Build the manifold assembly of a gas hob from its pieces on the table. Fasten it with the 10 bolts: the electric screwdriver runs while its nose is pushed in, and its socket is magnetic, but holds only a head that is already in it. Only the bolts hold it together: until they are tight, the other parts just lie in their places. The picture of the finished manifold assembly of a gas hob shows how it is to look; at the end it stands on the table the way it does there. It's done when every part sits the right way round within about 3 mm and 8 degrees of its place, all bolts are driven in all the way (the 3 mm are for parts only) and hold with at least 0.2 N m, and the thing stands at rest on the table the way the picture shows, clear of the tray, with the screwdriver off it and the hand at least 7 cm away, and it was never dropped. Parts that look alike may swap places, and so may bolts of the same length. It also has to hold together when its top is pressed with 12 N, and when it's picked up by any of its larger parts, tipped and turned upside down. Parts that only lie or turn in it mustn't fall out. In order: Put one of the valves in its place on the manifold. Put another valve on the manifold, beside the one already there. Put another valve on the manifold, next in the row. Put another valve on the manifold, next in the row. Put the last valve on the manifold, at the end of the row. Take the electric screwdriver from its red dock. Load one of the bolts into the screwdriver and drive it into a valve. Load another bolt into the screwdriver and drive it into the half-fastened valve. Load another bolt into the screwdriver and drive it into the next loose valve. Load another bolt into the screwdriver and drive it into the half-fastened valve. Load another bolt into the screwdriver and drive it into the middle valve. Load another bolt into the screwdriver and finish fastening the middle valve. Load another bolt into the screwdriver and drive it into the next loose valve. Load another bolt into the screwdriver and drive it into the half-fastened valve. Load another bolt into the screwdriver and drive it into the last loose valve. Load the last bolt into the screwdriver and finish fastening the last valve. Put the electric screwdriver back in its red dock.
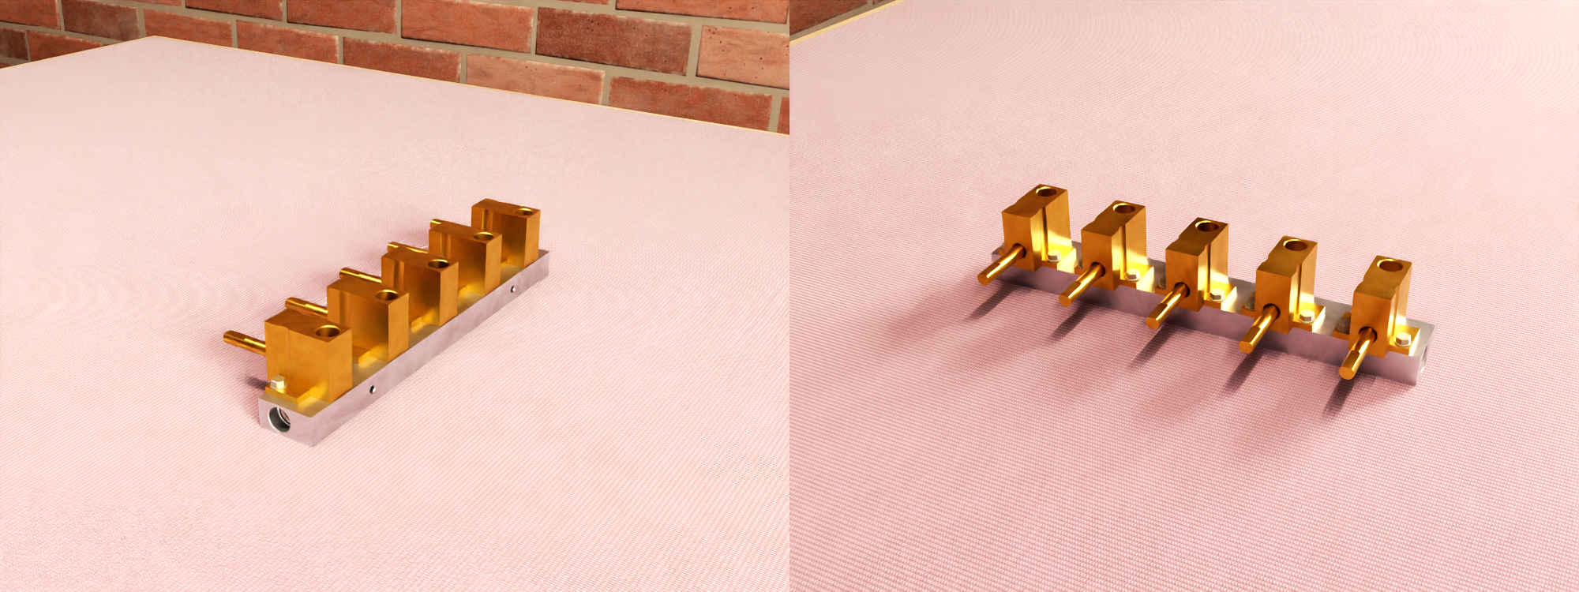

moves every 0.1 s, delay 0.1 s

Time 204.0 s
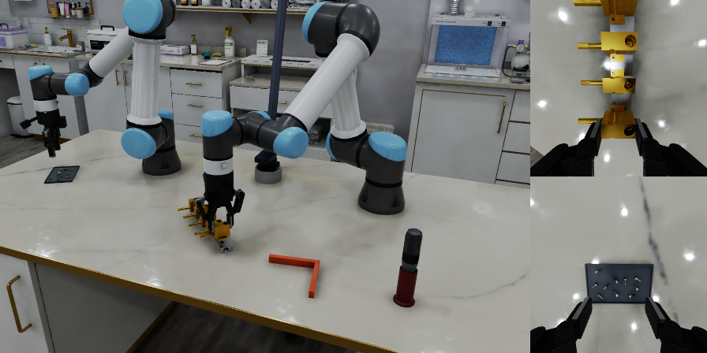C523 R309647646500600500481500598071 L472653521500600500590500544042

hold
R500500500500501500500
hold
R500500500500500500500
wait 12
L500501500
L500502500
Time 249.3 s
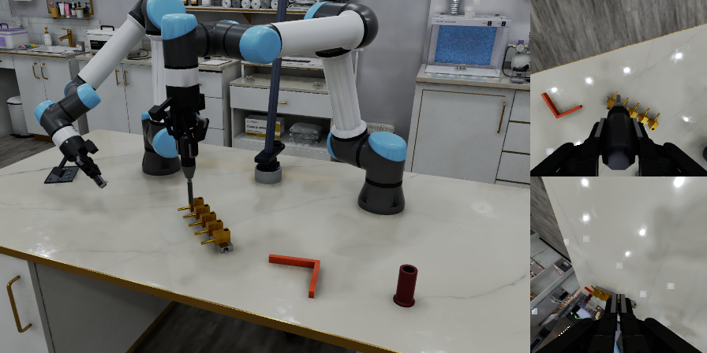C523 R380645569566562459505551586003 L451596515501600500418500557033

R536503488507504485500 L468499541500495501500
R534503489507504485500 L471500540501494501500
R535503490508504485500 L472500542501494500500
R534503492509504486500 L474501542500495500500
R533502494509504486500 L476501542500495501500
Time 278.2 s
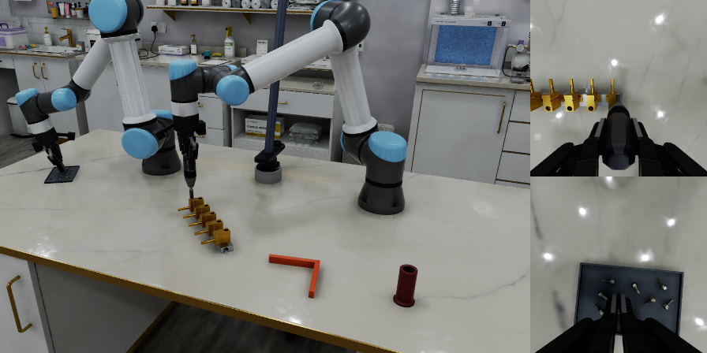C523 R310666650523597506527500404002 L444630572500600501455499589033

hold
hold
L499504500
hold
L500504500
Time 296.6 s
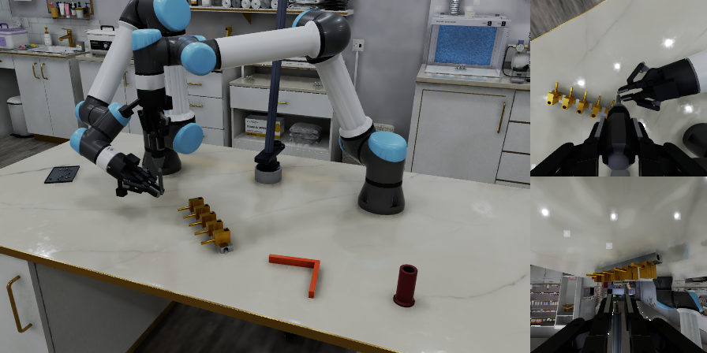C523 R421647561584544468536499593017 L424608559500600500430500571033

R499499500
R496498501
R492497502
R486495505502501501500 L500498500
R480494507504502501500 L500497500
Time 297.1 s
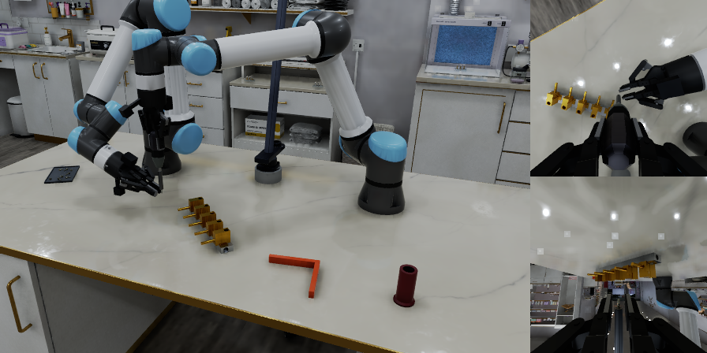C523 R418645562583545468537499593017 L424608559500600500430500572033

R474495508508503502500 L500496500
R470497508511505503500 L500495500
R468499508514506503500 L500494500
R466500509516508504500 L501493501
R466500510517509505500 L503494501500501500500
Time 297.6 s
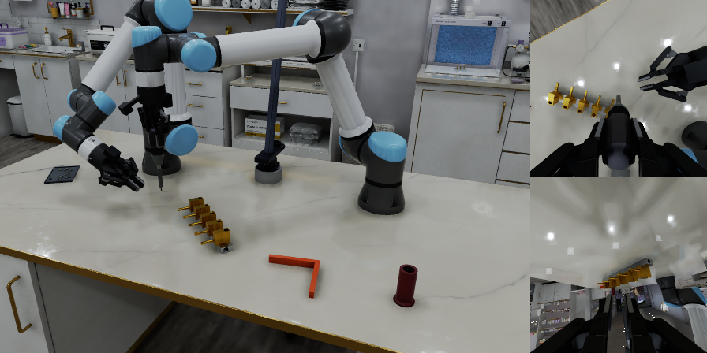C523 R401644567577555469547482586017 L424606559500600500430500572033

R467500511516509505500 L505496501500502500500
R467500512515509504500 L509499502500504500500
R467499513515510504500 L512501503500505500500
R467499514516511505500 L514502502500506500500
R467498514516511505500 L515504502500506500500
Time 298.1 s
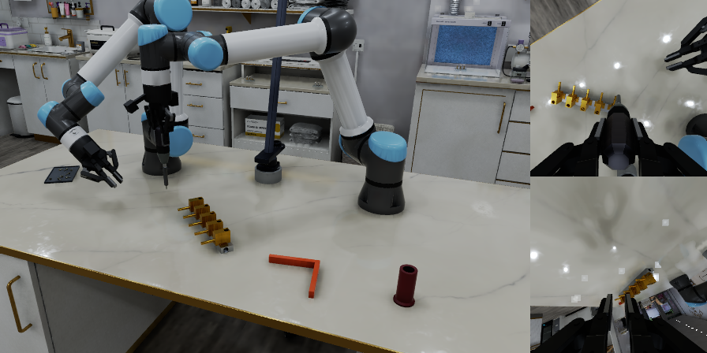C523 R384643574567569474564463568017 L429606560500600500436500577033

R468497515515511505500 L515504503500506500500
R469497516514512505500 L515505503500506499500
R469497518514512505500 L515505502500506499500
R471498519514512505500 L516506503500505500500
R472500520514512506500 L516505503500505500500
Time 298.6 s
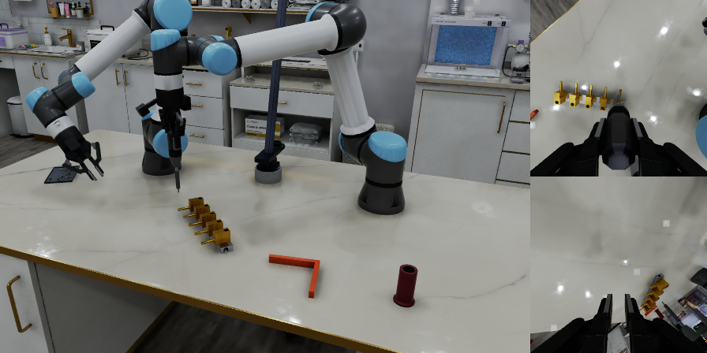C523 R367642583556580479580455541017 L438609562500600501445500583033

R472503521514513506500 L515505503500506500500
R471506522513513505500 L515505504500506500500
R471507523513513505500 L514505504499505500500
R471506523513514505500 L512506503499504499500
R471505522512514506504 L510507503500503499500
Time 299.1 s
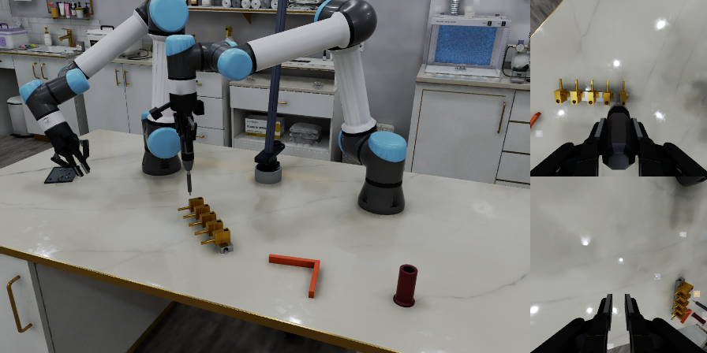C523 R351644595544589487590456508017 L445613564500600500453500588033

R473504522512514506500 L507507502501502500500
R475504523512514506496 L504506501500501500500
R476504524512514506500 L502508501500501500500
R477504524512514505500 L501508501
R477503524512514506500 L501508501
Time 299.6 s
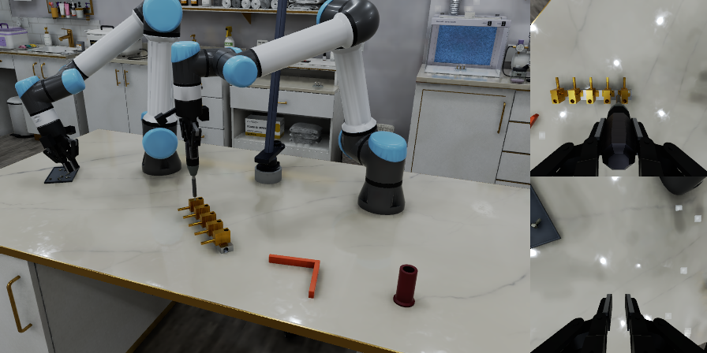C523 R338646608533594496591467476018 L448618564500600500456500590033

R478502525511514506500 L500506500
R478501526511515506500 L500505500
R479500526511515506504 L500504500
R479500528511515507500 L500504500
R480501530511515507500 L500503500
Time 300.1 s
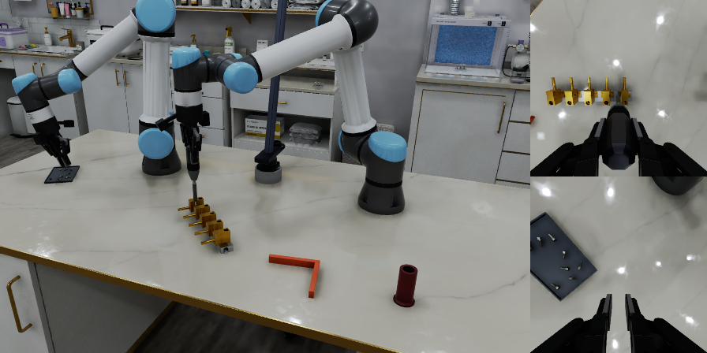C523 R326647622524597507583484446022 L448621564500600500456500590033

R483503530510514506500 L500503500
R486506527509512506497 L500503500
R491513522507509505500 L500504501
R496519516505507503500 L500503501
R501523511503504502500 L500502500
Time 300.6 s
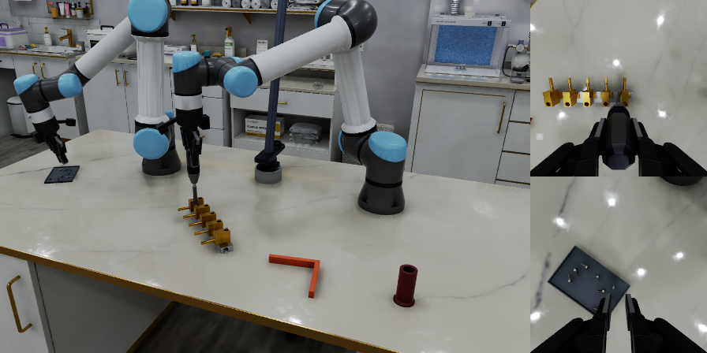C523 R320652635518597516571498429019 L448624565500600500456500590033

R503522507 L499502499
R503519504
R502512502 L500501499
R501506501
L500499500
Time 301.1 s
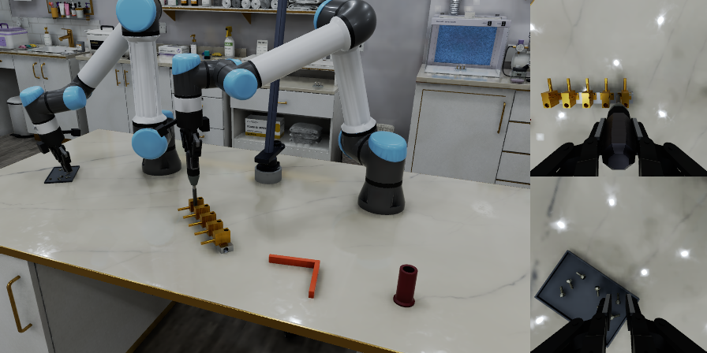C523 R321660638517597517570500429019 L448625564500600500456500590033

hold
hold
hold
hold
hold
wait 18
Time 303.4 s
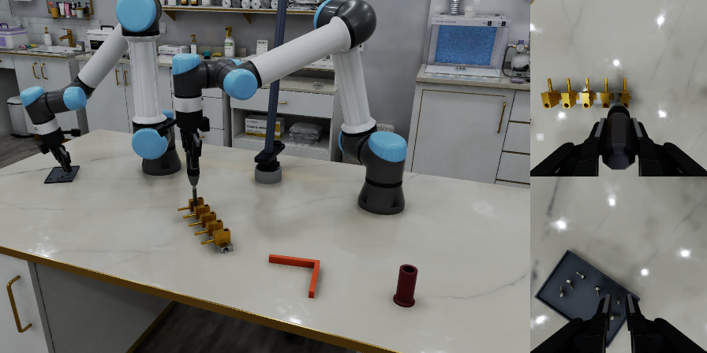C523 R321660638517597517570500429019 L448625564500600500456500590033

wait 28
R500501500500500500503 L500500500
L499501501
R500503501500500500491 L499502501
R500504501 L499502501
R500505501 L500502500
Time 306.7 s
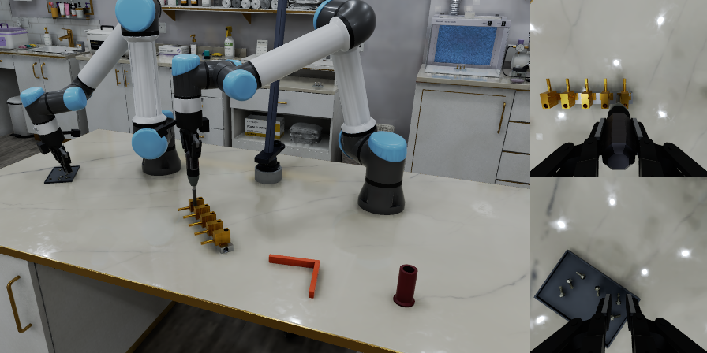C523 R321661638517597517570500429015 L447625565500600500456500590033

R500505500500500500496 L500502500
R501504500500500500495 L500502500
R501503500
hold
L500502500
